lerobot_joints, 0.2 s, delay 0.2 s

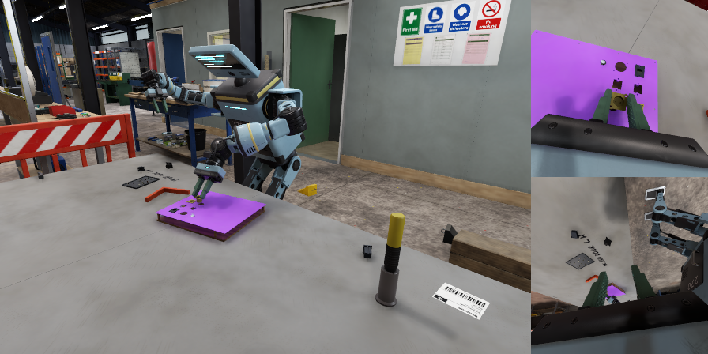R joints 123 83 -67 110 -55 96 124, 405 -367 295, 3 50 -86, -100 -1 -4, 42. L joints 120 54 -109 97 37 -55 -96, 664 371 70, 69 20 -69, 28 -96 0, 27. Torso joints 361. Base. Camera 1273 1349 523, -66 -68 -32, -71 70 0
{"right_j1.pos": 122.5, "right_j2.pos": 83.1, "right_j3.pos": -66.8, "right_j4.pos": 109.6, "right_j5.pos": -55.1, "right_j6.pos": 95.7, "right_j7.pos": 124.1, "right_grip.pos": 38, "left_j1.pos": 119.7, "left_j2.pos": 54.4, "left_j3.pos": -109.5, "left_j4.pos": 97.3, "left_j5.pos": 37.0, "left_j6.pos": -54.7, "left_j7.pos": -96.1, "left_grip.pos": 25, "t1.pos": 360.9, "forward.pos": 0.0, "left.pos": 0.0, "turn_left.pos": 0.0}

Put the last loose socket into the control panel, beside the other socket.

{"right_j1.pos": 122.5, "right_j2.pos": 83.1, "right_j3.pos": -66.8, "right_j4.pos": 109.6, "right_j5.pos": -55.1, "right_j6.pos": 95.7, "right_j7.pos": 124.1, "right_grip.pos": 38, "left_j1.pos": 119.4, "left_j2.pos": 55.5, "left_j3.pos": -109.7, "left_j4.pos": 98.0, "left_j5.pos": 36.4, "left_j6.pos": -53.9, "left_j7.pos": -96.3, "left_grip.pos": 0, "t1.pos": 360.9, "forward.pos": 0.0, "left.pos": 0.0, "turn_left.pos": 0.0}
